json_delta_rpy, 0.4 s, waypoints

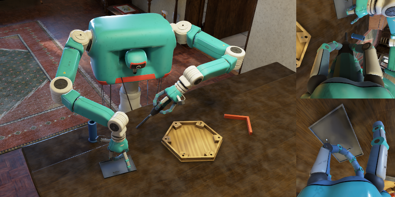R 527 -183 38, 0 0 -100, -37 93 0, 0, tips 0 -5 111, 80 0 120, 0 6 111, -80 0 120. L 431 25 217, -2 -70 -72, 64 -56 53, 26, tips 0 20 121, 20 0 122, 0 -20 122, -20 0 122. Base. Camera 1527 -386 1104, -77 25 -58, 28 96 4

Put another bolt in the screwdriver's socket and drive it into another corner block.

{"right": {"position": {"x": 13.9, "y": 0.4, "z": 31.0}, "rotation": {"roll": 4.5, "pitch": -4.0, "yaw": 33.4}, "thumb": {"thumb_x": 0.0, "thumb_y": 3.1, "thumb_z": -2.1}, "index": {"index_x": -3.0, "index_y": 0.0, "index_z": 1.0}, "middle": {"middle_x": 0.0, "middle_y": -6.1, "middle_z": -5.1}, "ring": {"ring_x": 3.0, "ring_y": 0.0, "ring_z": 1.0}}, "left": {"position": {"x": -0.1, "y": 0.2, "z": 0.7}, "grip": 0.09, "thumb": {"thumb_x": 0.0, "thumb_y": -28.1, "thumb_z": -19.0}, "index": {"index_x": -40.0, "index_y": -4.0, "index_z": -34.0}, "middle": {"middle_x": 0.0, "middle_y": 42.0, "middle_z": -35.0}, "ring": {"ring_x": 41.0, "ring_y": -4.0, "ring_z": -35.0}}}
